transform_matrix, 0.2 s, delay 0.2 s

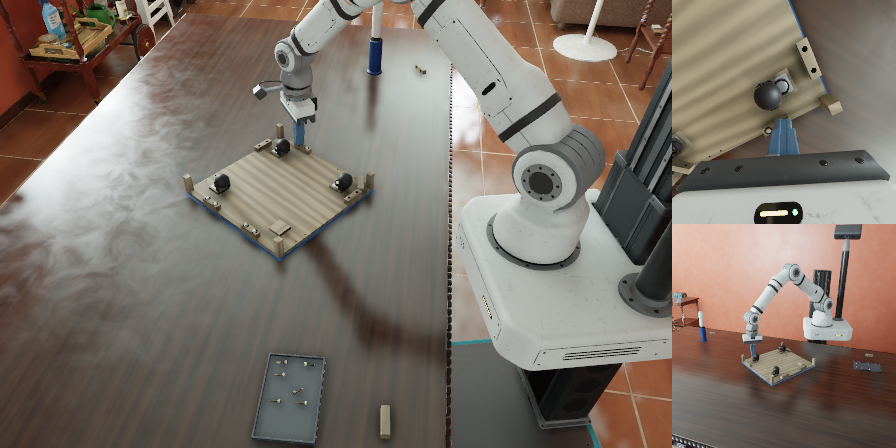R 465 -458 38, 0 0 -100, 31 -95 0, 0. Base. Camera 486 645 776, -7 -73 -68, -99 10 0
matrix: 0.949 0.315 0.003 0.465 0.315 -0.949 -0.001 -0.458 0.002 0.002 -1.000 0.038; gripper: 0.000
base: 0.000 0.000 0.000

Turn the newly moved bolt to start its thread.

matrix: 0.949 0.315 0.003 0.464 0.315 -0.949 -0.002 -0.459 0.002 0.002 -1.000 0.035; gripper: 0.001
